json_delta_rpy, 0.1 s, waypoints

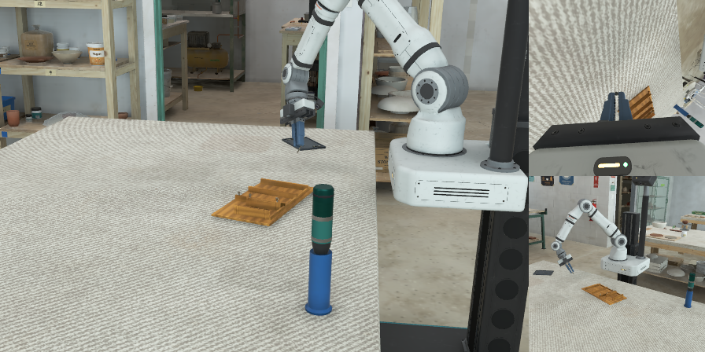R 431 -196 841, -11 56 -82, -69 55 47, 6. Base. Camera 301 1738 1335, 11 -95 -30, -99 -12 1

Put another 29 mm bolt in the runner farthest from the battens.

{"arm": {"position": {"x": 10.2, "y": 75.6, "z": -3.2}, "rotation": {"roll": -4.9, "pitch": 7.9, "yaw": 6.9}, "grip": 0.00}, "base": {"forward": -0.4, "left": 0.0, "turn_left": 0.0}}
